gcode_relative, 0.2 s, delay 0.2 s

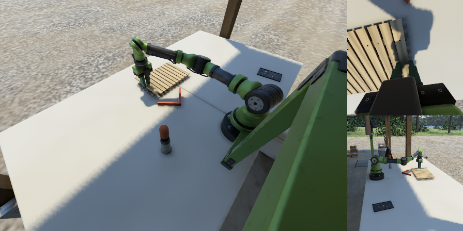R 552 112 813, 0 0 -100, 4 100 0, 22. Camera 29 445 1297, 40 -44 -80, -74 -67 0

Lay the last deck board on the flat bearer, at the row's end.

G91 G1 X-0.7 Y-0.7 Z-3.1 A0.0 B0.0 C0.0 S12.5
